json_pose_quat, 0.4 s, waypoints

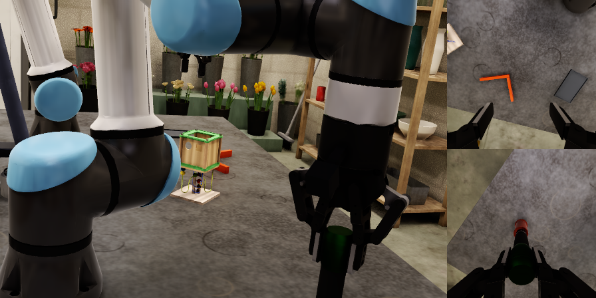R 372 -681 188, 0 0 -100, -65 76 0, 34. L 427 301 251, 0 0 -100, -30 95 1, 85. Camera 67 -1169 439, 30 92 -26, 95 -28 10
{"right": {"position": [0.372, -0.681, 0.188], "rotation": [0.000, -0.347, 0.938, -0.001], "gripper": 0.034}, "left": {"position": [0.427, 0.301, 0.251], "rotation": [0.001, 0.151, -0.989, -0.003], "gripper": 0.085}}

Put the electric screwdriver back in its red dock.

{"right": {"position": [0.374, -0.682, 0.181], "rotation": [0.002, -0.351, 0.936, -0.001], "gripper": 0.025}}
